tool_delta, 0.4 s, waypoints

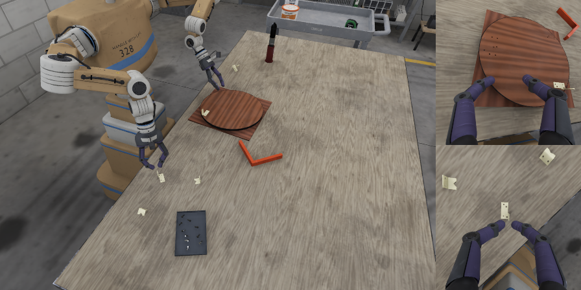R -218 771 654, 9 97 -24, -94 1 -33, 10, tips 0 -14 146, 0 13 147. L 15 758 1147, 52 73 -45, -36 -29 -89, 50, tips 0 34 146, 0 -33 147. Base. Camera 824, 1 71 70, 100 -1 0

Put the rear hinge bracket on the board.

R504501531500500500499t500500500i500500500 L500500500500500500501i500500500
